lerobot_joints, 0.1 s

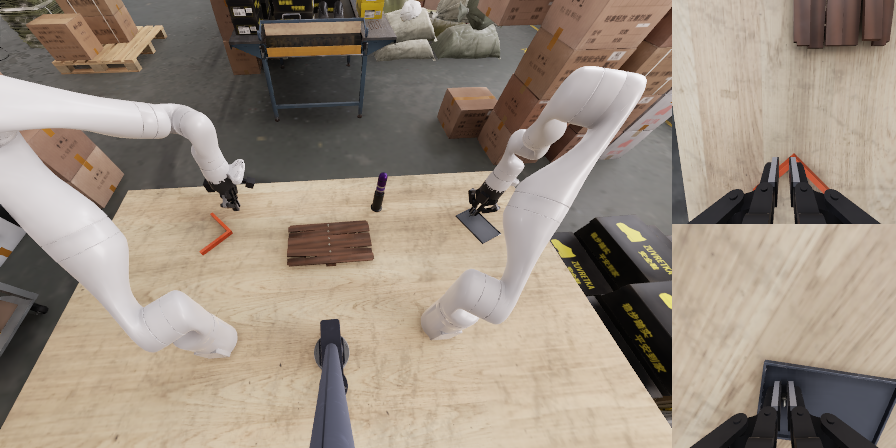R joints -34 47 3 92 -6 45 -17, 467 -609 29, -4 6 -100, -84 -54 0, 6. L joints -34 37 -56 106 36 57 52, 470 304 151, 0 0 -100, -100 0 0, 11. Camera -89 -5 814, 56 -4 -83, -7 -100 0
{"right_j1.pos": -33.5, "right_j2.pos": 46.9, "right_j3.pos": 3.4, "right_j4.pos": 92.0, "right_j5.pos": -5.6, "right_j6.pos": 45.0, "right_j7.pos": -17.4, "right_grip.pos": 7, "left_j1.pos": -33.6, "left_j2.pos": 36.9, "left_j3.pos": -56.1, "left_j4.pos": 105.7, "left_j5.pos": 36.1, "left_j6.pos": 57.2, "left_j7.pos": 51.9, "left_grip.pos": 13}

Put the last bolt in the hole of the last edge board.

{"right_j1.pos": -32.8, "right_j2.pos": 46.9, "right_j3.pos": 4.6, "right_j4.pos": 92.1, "right_j5.pos": -6.8, "right_j6.pos": 45.0, "right_j7.pos": -16.5, "right_grip.pos": 0, "left_j1.pos": -33.6, "left_j2.pos": 36.9, "left_j3.pos": -56.1, "left_j4.pos": 105.7, "left_j5.pos": 36.1, "left_j6.pos": 57.2, "left_j7.pos": 52.0, "left_grip.pos": 13}
